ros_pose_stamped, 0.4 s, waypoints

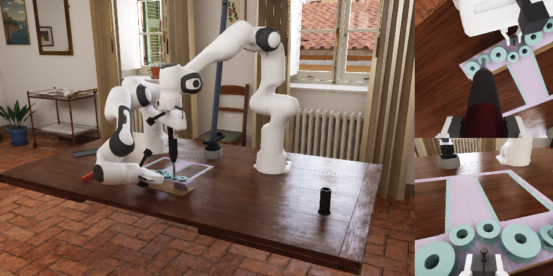R 543 -1 81, -91 31 -28, 32 95 0, 2. L 534 85 270, 0 0 -100, -54 -84 0, 37. Camera 1797 917 669, -85 -45 -27, -46 89 -1
right_pose: {position: {x: 0.5427, y: -0.0006, z: 0.0814}, orientation: {x: -0.131, y: -0.789, z: -0.098, w: 0.593}}
right_gripper: {position: 0.0017}
left_pose: {position: {x: 0.5338, y: 0.0848, z: 0.2702}, orientation: {x: -0.960, y: 0.280, z: 0.000, w: 0.002}}
left_gripper: {position: 0.0373}

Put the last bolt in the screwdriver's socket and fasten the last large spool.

right_pose: {position: {x: 0.5426, y: -0.0008, z: 0.0774}, orientation: {x: -0.132, y: -0.789, z: -0.099, w: 0.592}}
right_gripper: {position: 0.0000}
left_pose: {position: {x: 0.5328, y: 0.0844, z: 0.2707}, orientation: {x: -0.960, y: 0.280, z: -0.001, w: 0.001}}
left_gripper: {position: 0.0274}
